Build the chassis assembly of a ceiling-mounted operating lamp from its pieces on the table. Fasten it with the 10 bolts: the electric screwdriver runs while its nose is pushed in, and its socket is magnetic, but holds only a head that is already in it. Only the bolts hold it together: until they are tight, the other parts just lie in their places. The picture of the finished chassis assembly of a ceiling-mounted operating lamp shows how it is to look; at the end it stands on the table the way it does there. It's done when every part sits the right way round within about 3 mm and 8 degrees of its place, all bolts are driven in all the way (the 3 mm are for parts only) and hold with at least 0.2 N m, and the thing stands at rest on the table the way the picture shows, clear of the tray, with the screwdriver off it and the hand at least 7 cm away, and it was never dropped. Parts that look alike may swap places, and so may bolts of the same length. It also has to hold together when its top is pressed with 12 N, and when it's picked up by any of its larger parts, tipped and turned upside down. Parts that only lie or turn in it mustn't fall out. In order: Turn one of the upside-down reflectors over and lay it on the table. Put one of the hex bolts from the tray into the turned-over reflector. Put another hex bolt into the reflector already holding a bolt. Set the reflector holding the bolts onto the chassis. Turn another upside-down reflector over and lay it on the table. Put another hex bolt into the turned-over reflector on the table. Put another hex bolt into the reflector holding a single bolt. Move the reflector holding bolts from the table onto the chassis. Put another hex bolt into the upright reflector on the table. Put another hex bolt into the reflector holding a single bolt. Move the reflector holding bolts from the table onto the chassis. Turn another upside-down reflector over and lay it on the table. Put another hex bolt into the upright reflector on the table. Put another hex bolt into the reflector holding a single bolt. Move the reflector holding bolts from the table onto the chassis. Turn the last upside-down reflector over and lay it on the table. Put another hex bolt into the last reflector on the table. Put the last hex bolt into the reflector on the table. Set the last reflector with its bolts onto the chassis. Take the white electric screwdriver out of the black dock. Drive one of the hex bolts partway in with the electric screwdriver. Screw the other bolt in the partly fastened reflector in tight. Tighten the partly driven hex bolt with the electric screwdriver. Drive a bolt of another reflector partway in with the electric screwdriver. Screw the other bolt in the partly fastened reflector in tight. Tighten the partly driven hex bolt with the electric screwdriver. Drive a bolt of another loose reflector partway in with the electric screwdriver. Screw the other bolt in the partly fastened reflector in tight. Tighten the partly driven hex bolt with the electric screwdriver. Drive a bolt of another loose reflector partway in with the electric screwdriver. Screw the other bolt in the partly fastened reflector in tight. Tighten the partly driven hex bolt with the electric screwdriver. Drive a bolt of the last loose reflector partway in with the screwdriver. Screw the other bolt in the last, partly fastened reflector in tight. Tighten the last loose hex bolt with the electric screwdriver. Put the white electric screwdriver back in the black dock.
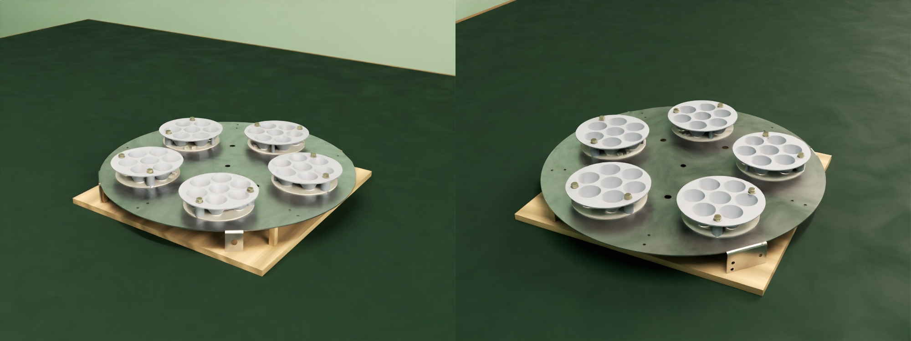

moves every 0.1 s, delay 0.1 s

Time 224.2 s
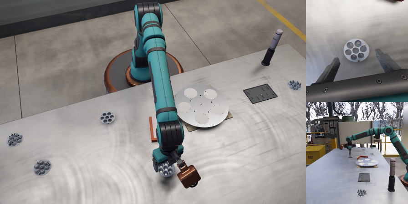C551 R518747370500600499588500548090

R499505501
R499512501
R499519501
R499522500
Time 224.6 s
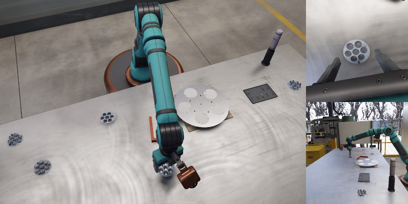C551 R518750370500600499588500548086

R499519500
R499513501500500499503
hold
R499500501500500500495
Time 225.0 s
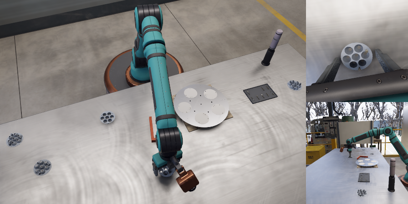C551 R518757370500600500588500548089

hold
R500499500500500500484
hold
hold
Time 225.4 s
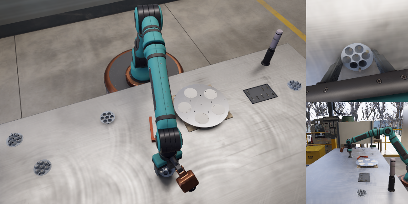C551 R518757370500600500588500548074

hold
R499498501499500500494
hold
hold
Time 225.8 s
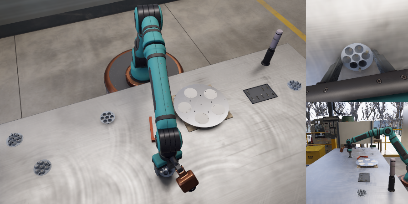C551 R518757370500600499588500548074

hold
R500499501
hold
hold
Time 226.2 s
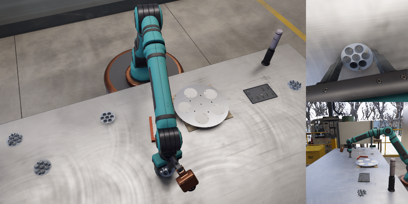C551 R518757370500600499588500548074

hold
hold
hold
hold
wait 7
